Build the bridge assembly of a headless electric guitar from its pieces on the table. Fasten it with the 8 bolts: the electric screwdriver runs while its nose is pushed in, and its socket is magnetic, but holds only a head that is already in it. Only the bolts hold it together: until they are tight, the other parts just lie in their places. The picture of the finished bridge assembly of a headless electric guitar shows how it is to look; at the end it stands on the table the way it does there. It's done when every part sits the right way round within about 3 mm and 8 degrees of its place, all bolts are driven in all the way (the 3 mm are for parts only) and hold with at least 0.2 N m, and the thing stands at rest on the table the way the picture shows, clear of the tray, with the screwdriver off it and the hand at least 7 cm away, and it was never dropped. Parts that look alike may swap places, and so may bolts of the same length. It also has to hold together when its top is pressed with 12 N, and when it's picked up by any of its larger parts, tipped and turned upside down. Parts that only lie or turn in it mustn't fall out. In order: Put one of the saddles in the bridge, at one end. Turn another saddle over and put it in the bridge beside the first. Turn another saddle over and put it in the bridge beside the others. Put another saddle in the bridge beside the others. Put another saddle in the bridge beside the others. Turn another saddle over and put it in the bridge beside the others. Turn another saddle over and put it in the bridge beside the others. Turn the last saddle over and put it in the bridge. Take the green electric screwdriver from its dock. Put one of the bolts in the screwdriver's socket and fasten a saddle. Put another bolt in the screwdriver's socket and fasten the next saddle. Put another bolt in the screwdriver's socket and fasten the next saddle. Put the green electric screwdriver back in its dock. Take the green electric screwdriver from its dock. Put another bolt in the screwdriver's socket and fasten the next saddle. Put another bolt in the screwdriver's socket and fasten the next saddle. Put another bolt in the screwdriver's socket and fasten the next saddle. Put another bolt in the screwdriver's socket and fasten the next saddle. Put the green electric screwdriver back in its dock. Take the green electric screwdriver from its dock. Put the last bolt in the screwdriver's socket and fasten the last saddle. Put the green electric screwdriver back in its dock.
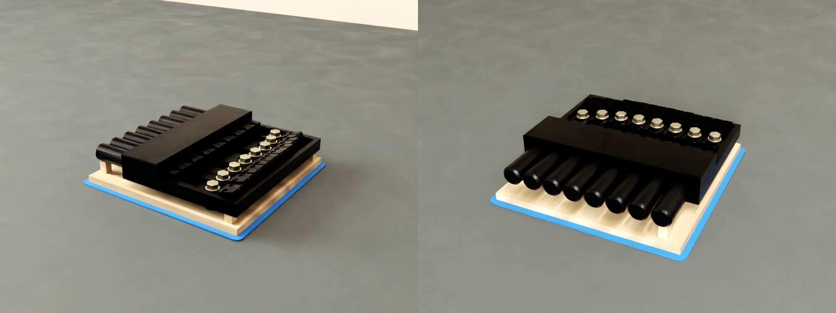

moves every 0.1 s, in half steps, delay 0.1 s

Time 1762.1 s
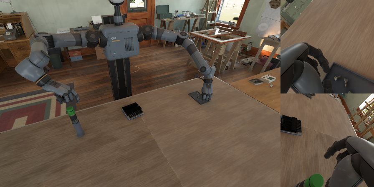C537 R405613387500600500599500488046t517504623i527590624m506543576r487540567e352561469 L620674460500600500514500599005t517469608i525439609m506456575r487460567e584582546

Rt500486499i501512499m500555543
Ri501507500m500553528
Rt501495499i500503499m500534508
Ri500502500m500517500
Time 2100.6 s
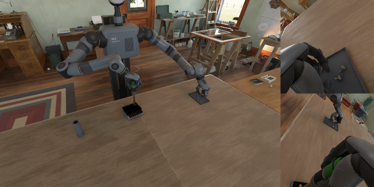C537 R488633448502600502599498514026t517518624i525559625m506562624r486543556e376603454 L619674471499600500448500585005t517469607i525439609m506456575r487460567e569616572

hold
hold
hold
R498508499i500491497
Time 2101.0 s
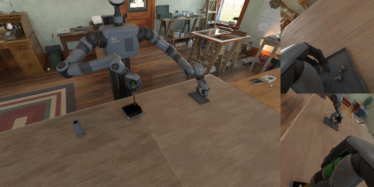C537 R488633448502600502599498514026t514518623i525558625m506562624r486543556e377603454 L619674471499600500448500585005t517469607i525439609m506456575r487460567e569616572

Rt509531492i500493498
hold
Ri500491497
Ri500490496
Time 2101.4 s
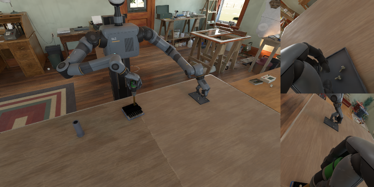C537 R488633448502600502599498515026t517518623i525559625m506562624r486542556e377603454 L619674471499600500448500585005t517469607i525439609m506456575r487460567e569616572

hold
Rt503530492
R498508499
Ri500490497
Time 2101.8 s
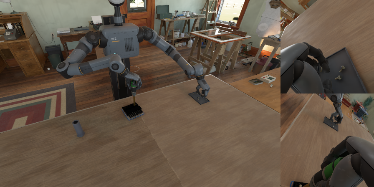C537 R488633448502600502599498514026t517518623i525559625m506562624r486542556e376603454 L619674471499600500448500585005t517469607i525439609m506456575r487460567e569616572

Ri500490497
Ri500490497
hold
hold
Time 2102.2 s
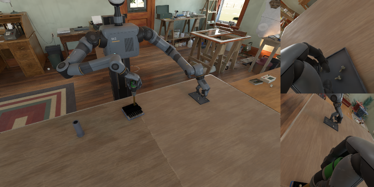C537 R488633448502600501599498514026t517518623i525559625m506562624r486542556e376603454 L619674471499600500448500585005t517469607i525439609m506456575r487460567e569616572

hold
hold
Rt502530492
R498506499
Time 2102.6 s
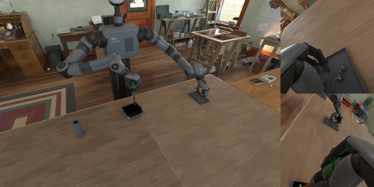C537 R488633448502600501599498514026t517518623i525559625m506562624r486542556e376603454 L619674471499600500448500585005t517469607i525439609m506456575r487460567e569616572

R498502499
R498496499
R497492501i500490496
R498488499i500490496
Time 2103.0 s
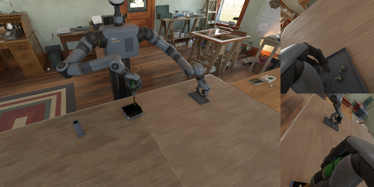C537 R488633448502600502599498514026t517518623i525559625m506562624r486542556e376603454 L619674471499600500448500585005t517469607i525439609m506456575r487460567e569616572

R500478500
R502468501
R499462502i500490497
R504460500500498500500i500490497
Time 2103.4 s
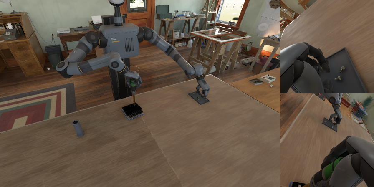C537 R488629447501600502599498514026t517518623i525559625m506562624r486542556e377602453 L619674471499600500448500585005t517469607i525439609m506456575r487460567e569616572

R516468498500490500500
R532472497500482500500
R544468493500474500500t502529492i500489496
R554462491500468500500i500489496
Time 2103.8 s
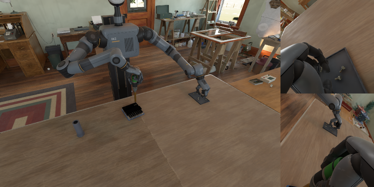C537 R491622447501600502598498521026t517518623i525559625m506562624r486542556e382600450 L619674471499600500448500585005t517469607i525439609m506456575r487460567e569616572

R559460491500468500500i500489496
R561460492500468500500
R558460493500468500500
R558462493498468499500
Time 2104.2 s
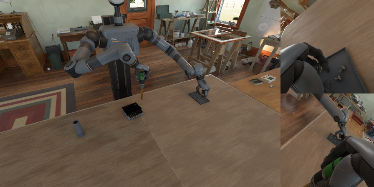C537 R503614445501600503590498544026t517518623i525559625m506562624r486542556e399596443 L619674471499600500448500585005t517469607i525439609m506456575r487460567e569616572

R559464491498468499500
R556466492498470499500
R546470494501476498500
R529478498501482498500
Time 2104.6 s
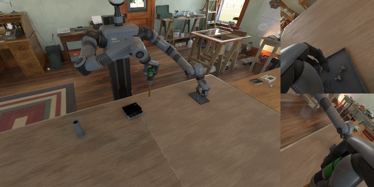C537 R516607443500600502577498564026t517518623i525559625m506562624r486542556e417590440 L619674471499600500448500585005t517469607i525439609m506456575r487460567e569616572

R512488499
hold
hold
hold
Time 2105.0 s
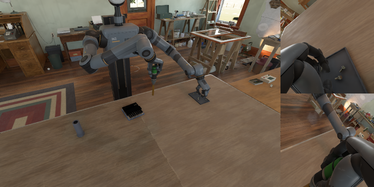C537 R520605443500600503572498570026t517518623i525559625m506562624r486542556e423587440 L619674471499600500448500585005t517469607i525439609m506456575r487460567e569616572

hold
hold
hold
hold
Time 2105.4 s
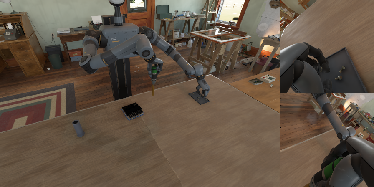C537 R519605443501600503572498569026t517518623i525559625m506562624r486542556e422587440 L619674471499600500448500585005t517469607i525439609m506456575r487460567e569616572

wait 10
Rt501529492
hold
hold
hold
hold
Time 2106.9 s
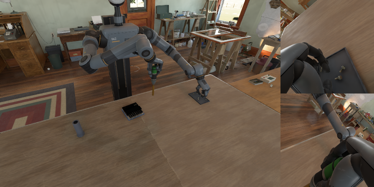C537 R519605443501600503572498569026t516518623i525559625m506562624r486542556e422587440 L619674471499600500448500585005t517469607i525439609m506456575r487460567e569616572

Rt502529492
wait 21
Rt503529492
hold
hold
hold
Rt502529492
hold
hold
hold
hold
hold
hold
hold
hold
hold
hold
hold
hold
hold
hold
hold
hold
hold
hold
hold
hold
Ri500490496
Rt501529492
hold
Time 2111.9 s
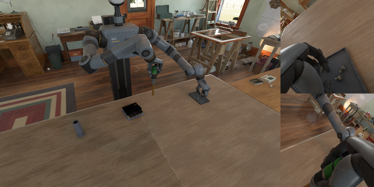C537 R519605443501600503572498569026t517518623i525559625m506562624r486542556e422587440 L619674471499600500448500585005t517469607i525439609m506456575r487460567e569616572

hold
Ri500490497
Ri500490497
Ri500490497
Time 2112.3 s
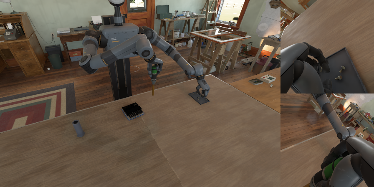C537 R519605443501600503572498569026t516518623i525559625m506562624r486542556e422587440 L619674471499600500448500585005t517469607i525439609m506456575r487460567e569616572

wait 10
Rt502529493
hold
hold
Ri500490496
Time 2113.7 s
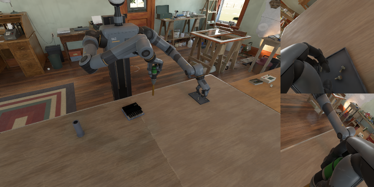C537 R519605443501600503572498569026t516518623i525559625m506562624r486542556e422587440 L619674471499600500448500585005t517469607i525439609m506456575r487460567e569616572

Ri500490496
hold
Rt503529492i500490497
Ri500490497
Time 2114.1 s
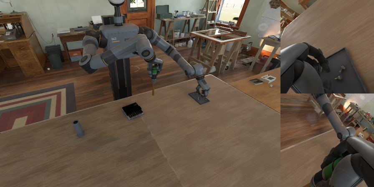C537 R519605443501600503572498569026t516518624i525559625m506562624r486542556e422587440 L619674471499600500448500585005t517469607i525439609m506456575r487460567e569616572

Ri500490497
hold
Rt502529492i500489496
Ri500489496
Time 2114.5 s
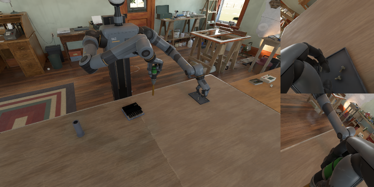C537 R519605443501600503572498569026t517518623i525559625m506562624r486542556e422587440 L619674471499600500448500585005t517469607i525439609m506456575r487460567e569616572

Ri500489496
hold
Ri500490496
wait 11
Rt501529492
hold
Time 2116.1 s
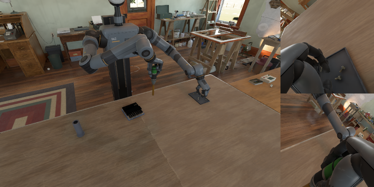C537 R519605443501600503572498569026t517518623i525559625m506562624r486542556e422587440 L619674471499600500448500585005t517469607i525439609m506456575r487460567e569616572

hold
Ri500490497
Rt502529492i500490497
Ri500490497
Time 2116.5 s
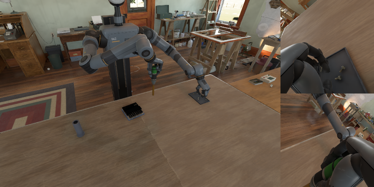C537 R519605443501600503572498569026t516518623i525559625m506562624r486542556e422587440 L619674471499600500448500585005t517469607i525439609m506456575r487460567e569616572

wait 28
Ri500489496
Ri500489496
hold
Ri500490496
Ri500490496
hold
Ri500490497
Ri500490497
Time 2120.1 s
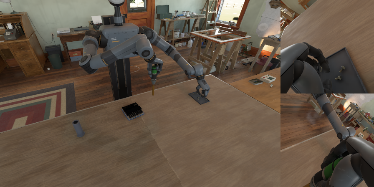C537 R519605443501600503572498569026t516518623i525559625m506562624r486542556e422587440 L619674471499600500448500585005t517469607i525439609m506456575r487460567e569616572

Ri500490497
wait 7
Rt503529492
hold
Ri500489496
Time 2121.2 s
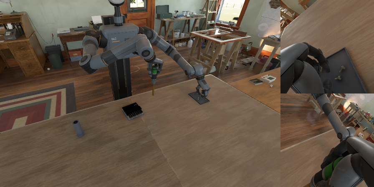C537 R519605443501600503572498569026t517518623i525559625m506562624r486542556e422587440 L619674471499600500448500585005t517469607i525439609m506456575r487460567e569616572

Rt502529492i500489496
Ri500489496
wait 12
Rt501529492
hold
hold
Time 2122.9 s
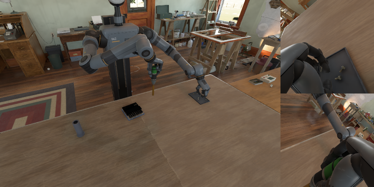C537 R519605443501600503572498569026t517518623i525559625m506562624r486542556e422587440 L619674471499600500448500585005t517469607i525439609m506456575r487460567e569616572

Ri500490496
Ri500490496
Rt502529492
hold
Ri500490497
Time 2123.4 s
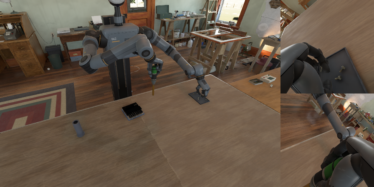C537 R519605443501600503572498569026t516518623i525559625m506562624r486542556e422587440 L619674471499600500448500585005t517469607i525439609m506456575r487460567e569616572

Ri500490497
hold
Ri500489496
Ri500489496
Ri500489496
Ri500490496
Ri500490496
hold
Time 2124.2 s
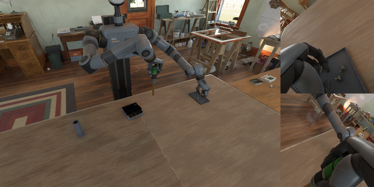C537 R519605443501600503572498569025t516518623i525559625m506562624r486542556e422587440 L619674471499600500448500585005t517469607i525439609m506456575r487460567e569616572

Ri500490497
Ri500490497
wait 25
Rt503529492
hold
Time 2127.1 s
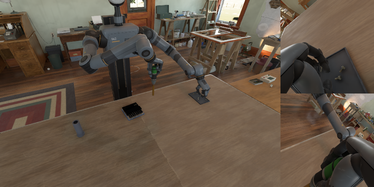C537 R519605443501600503572498569026t516518623i525559625m506562624r486542556e422587440 L619674471499600500448500585005t517469607i525439609m506456575r487460567e569616572

Ri500489496
Rt502529492i500489496
Ri500489496
Ri500489496
Ri500489496
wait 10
Rt501529492
hold
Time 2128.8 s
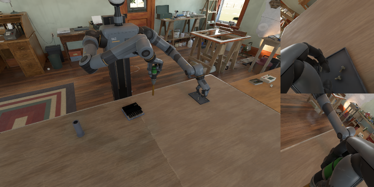C537 R519605443501600503572498569025t517518623i525559625m506562624r486542556e422587440 L619674471499600500448500585005t517469607i525439609m506456575r487460567e569616572

hold
Ri500490496
Ri500490496
Rt502529492
hold
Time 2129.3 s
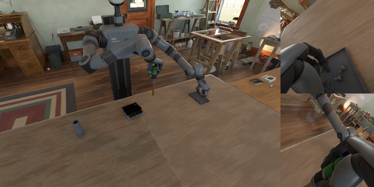C537 R519605443501600503572498569025t516518623i525559625m506562624r486542556e422587440 L619674471499600500448500585005t517469607i525439609m506456575r487460567e569616572

Ri500490497
Ri500490497
hold
Ri500489496
Ri500489496
Ri500489496
Ri500490496
Ri500490496
hold
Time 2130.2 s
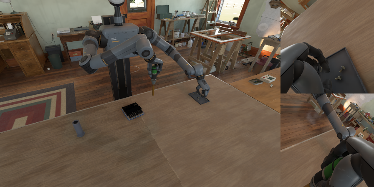C537 R519605443501600503572498569025t516518623i525559625m506562624r486542556e422587440 L619674471499600500448500585005t517469607i525439609m506456575r487460567e569616572

Ri500490497
Ri500490497
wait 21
Rt503529492
hold
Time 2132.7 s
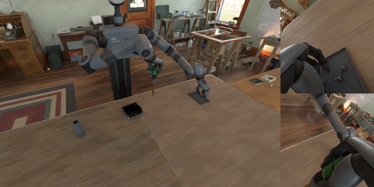C537 R519605443501600503572498569026t516518623i525559625m506562624r486542556e422587440 L619674471499600500448500585005t517469607i525439609m506456575r487460567e569616572

hold
Rt502529492i500489496
Ri500489496
Ri500489496
Ri500489496
Ri500489496
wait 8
Rt501529492
hold
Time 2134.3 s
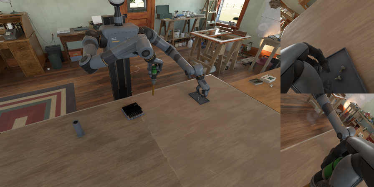C537 R519605443501600503572498569025t517518623i525559625m506562624r486542556e422587440 L619674471499600500448500585005t517469607i525439609m506456575r487460567e569616572

hold
Ri500490496
Rt502529492i500490496
hold
Ri500490497
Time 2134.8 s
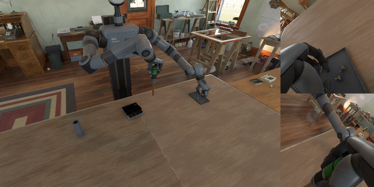C537 R519605443501600503572498569025t516518623i525559625m506562624r486542556e422587440 L619674471499600500448500585005t517469607i525439609m506456575r487460567e569616572

Ri500490497
hold
Ri500489496
Ri500489496
Ri500489496
Ri500490496
Ri500490496
hold
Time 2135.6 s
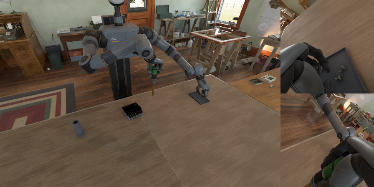C537 R519605443501600503572498569025t516518623i525559625m506562624r486542556e422587440 L619674471499600500448500585005t517469607i525439609m506456575r487460567e569616572

Ri500490497
Ri500490497
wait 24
Rt503529492
hold
